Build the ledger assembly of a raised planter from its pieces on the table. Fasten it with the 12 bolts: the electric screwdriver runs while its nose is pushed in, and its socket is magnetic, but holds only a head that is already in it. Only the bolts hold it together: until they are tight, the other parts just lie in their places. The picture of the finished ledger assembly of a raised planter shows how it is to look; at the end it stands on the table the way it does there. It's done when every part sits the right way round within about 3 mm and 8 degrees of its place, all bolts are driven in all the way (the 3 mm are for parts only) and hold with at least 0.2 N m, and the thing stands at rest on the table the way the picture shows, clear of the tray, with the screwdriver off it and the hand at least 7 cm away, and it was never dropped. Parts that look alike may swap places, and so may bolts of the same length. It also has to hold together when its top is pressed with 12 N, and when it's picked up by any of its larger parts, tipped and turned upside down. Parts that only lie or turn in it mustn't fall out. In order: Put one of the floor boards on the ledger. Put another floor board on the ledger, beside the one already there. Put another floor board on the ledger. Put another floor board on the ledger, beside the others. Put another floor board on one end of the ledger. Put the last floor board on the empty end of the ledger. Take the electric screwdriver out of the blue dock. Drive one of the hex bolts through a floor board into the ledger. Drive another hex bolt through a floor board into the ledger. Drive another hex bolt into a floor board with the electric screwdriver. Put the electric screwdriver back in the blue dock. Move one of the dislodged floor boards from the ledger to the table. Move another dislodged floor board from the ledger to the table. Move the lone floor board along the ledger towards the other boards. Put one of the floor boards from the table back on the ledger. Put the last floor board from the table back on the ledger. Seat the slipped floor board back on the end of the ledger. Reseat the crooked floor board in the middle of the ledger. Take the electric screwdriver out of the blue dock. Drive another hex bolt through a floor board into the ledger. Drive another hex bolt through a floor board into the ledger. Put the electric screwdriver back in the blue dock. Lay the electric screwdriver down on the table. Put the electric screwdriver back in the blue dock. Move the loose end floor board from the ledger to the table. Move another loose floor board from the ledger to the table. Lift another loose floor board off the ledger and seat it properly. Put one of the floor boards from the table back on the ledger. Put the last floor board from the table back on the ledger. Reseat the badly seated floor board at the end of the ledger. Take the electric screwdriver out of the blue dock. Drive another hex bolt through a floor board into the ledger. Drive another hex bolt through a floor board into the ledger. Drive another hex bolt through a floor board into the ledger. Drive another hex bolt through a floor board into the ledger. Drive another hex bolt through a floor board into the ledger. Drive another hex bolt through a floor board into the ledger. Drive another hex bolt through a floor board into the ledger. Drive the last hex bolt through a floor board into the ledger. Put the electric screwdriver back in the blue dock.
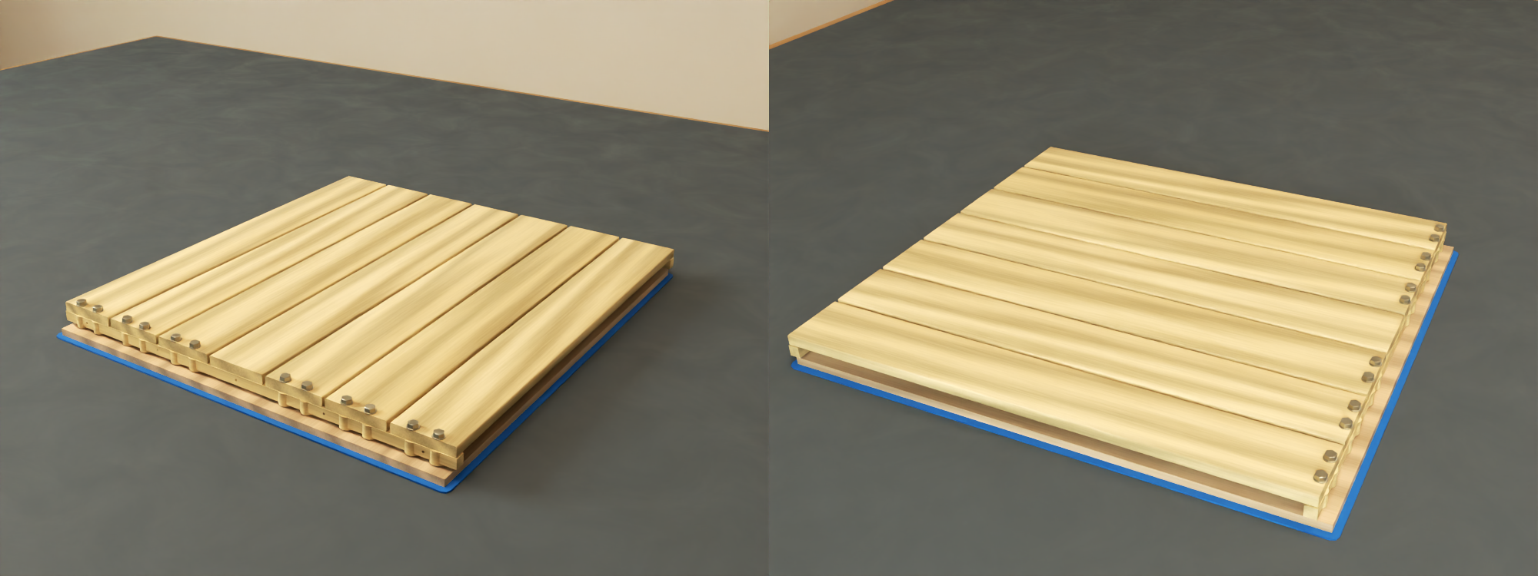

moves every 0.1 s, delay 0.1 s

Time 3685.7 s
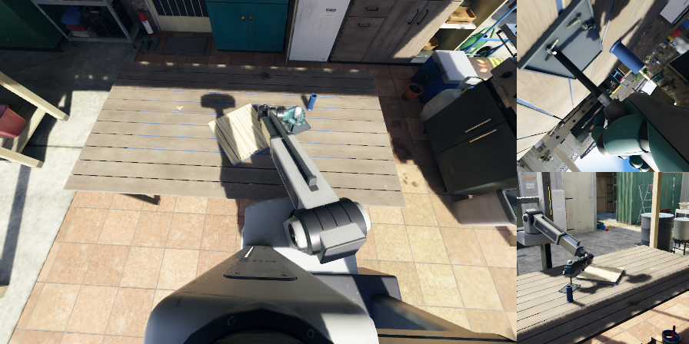C569 R563691393583504444555518582000t535565602i518532574m505529574r492526568l481528569e513670377

hold
hold
Rl502501479
hold
hold
hold
hold
Rr499501487
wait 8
Rr500502487
hold
hold
Rl502501480
hold
Rt499503499
hold
hold
hold
Rl501500480
hold
hold
hold
Rt499502498
hold
hold
Rl502501480
hold
hold
hold
Rt499502500
hold
hold
hold
hold
hold
Rt498502498
hold
hold
hold
hold
Rr499501487
hold
hold
hold
hold
hold
hold
R501499501t499502500
R502497501
R502494501
R502491502499499501500t499502499r500502487
